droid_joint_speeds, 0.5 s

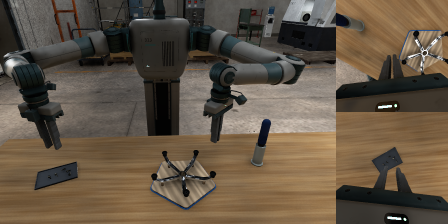R joints 74 60 -73 104 -97 95 -123, 577 -393 152, 0 1 -100, 25 97 1, 28. L joints 73 45 -77 118 -100 96 -65, 530 214 130, 0 -1 -100, 71 -71 1, 7. Torso joints 690. Camera 1173 22 586, -89 1 -46, 2 100 -1

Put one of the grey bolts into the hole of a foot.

[-0.07, 0.00, 0.05, -0.03, -0.05, 0.00, 1.17, 0.78, 0.22, 0.33, 0.18, -0.05, 0.31, 0.19, -0.34, 0.93, 0.000]
